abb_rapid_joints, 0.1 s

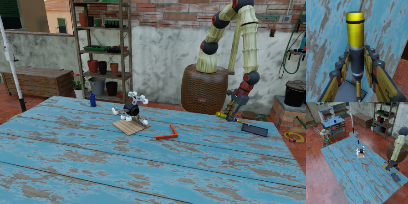R joints -27 31 25 102 -17 36 -72, 469 167 90, -11 -26 -96, -90 -39 21, 30. Torso joints 273. Base. Camera 1643 -17 664, -89 -23 -41, -25 97 2
MoveAbsJ [-26.9,30.9,25.2,101.5,-17.5,35.6,-72.0], vmax, fine, tool0;
g_MoveTo 30.1;
Set_torso [272.9];
Set_base [0.0,0.0,0.0];

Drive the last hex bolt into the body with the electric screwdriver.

MoveAbsJ [-26.1,33.3,24.1,99.5,-13.3,41.7,-70.7], vmax, fine, tool0;
g_MoveTo 0.1;
Set_base [0.0,0.1,0.0];
